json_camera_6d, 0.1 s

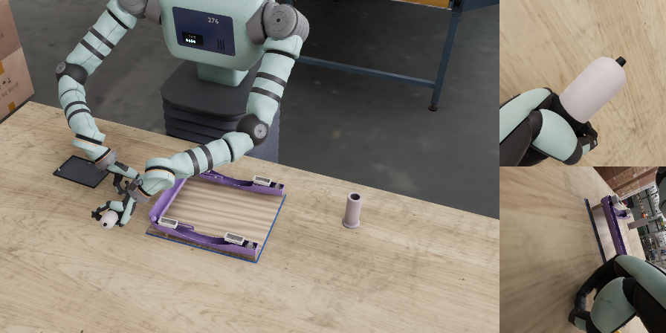R -343 86 1655, -1 93 38, 100 1 2, 0, tips 14 33 90, 16 42 92, 5 37 53. L -396 128 1491, -100 7 2, -7 -96 -28, 0, tips 13 -31 102, 17 -36 103, 4 -36 101. Base. Camera 1132, 1 -77 -64
{"right": {"position": [-0.343, 0.086, 1.655], "rotation": [-0.013, -0.376, 0.926, 1.000, 0.009, 0.018], "gripper": 0.000, "thumb": [0.014, 0.033, 0.090], "index": [0.016, 0.042, 0.092], "middle": [0.005, 0.037, 0.053]}, "left": {"position": [-0.396, 0.128, 1.491], "rotation": [-0.003, 0.278, -0.961, -0.075, -0.958, -0.277], "gripper": 0.000, "thumb": [0.013, -0.031, 0.102], "index": [0.017, -0.036, 0.103], "middle": [0.004, -0.036, 0.101]}, "base": [0.000, 0.000, 0.000]}

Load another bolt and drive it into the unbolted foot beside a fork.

{"right": {"position": [-0.344, 0.087, 1.656], "rotation": [-0.016, -0.377, 0.926, 1.000, 0.009, 0.020], "gripper": 0.000, "thumb": [0.016, 0.044, 0.083], "index": [0.018, 0.032, 0.085], "middle": [0.005, 0.037, 0.054]}, "left": {"position": [-0.396, 0.127, 1.493], "rotation": [-0.005, 0.278, -0.960, -0.079, -0.958, -0.277], "gripper": 0.000, "thumb": [0.019, -0.048, 0.095], "index": [0.015, -0.016, 0.090], "middle": [0.004, -0.035, 0.101]}, "base": [0.000, 0.000, 0.000]}
